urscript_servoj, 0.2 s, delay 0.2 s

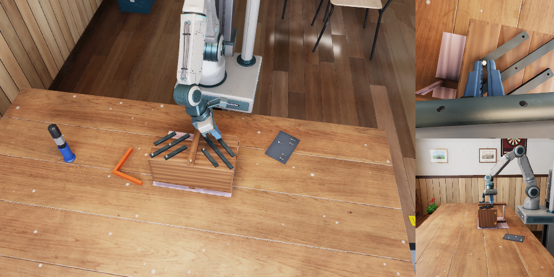R joints 0 16 4 121 32 52 -128, 443 118 978, -10 42 -90, 95 32 4, 6. Torso joints 508. Base. Camera 1179 246 1937, -59 -13 -80, -22 98 0
servoj([-0.0017, 0.2832, 0.0627, 2.1198, 0.5573, 0.9024, -2.2262])
rq_move(242)
set_torso([0.508])
set_base([0.000, 0.000, 0.0000])

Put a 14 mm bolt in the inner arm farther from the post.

servoj([-0.0014, 0.2874, 0.0639, 2.1226, 0.5573, 0.8937, -2.2288])
rq_move(255)
set_base([0.000, 0.000, 0.0002])
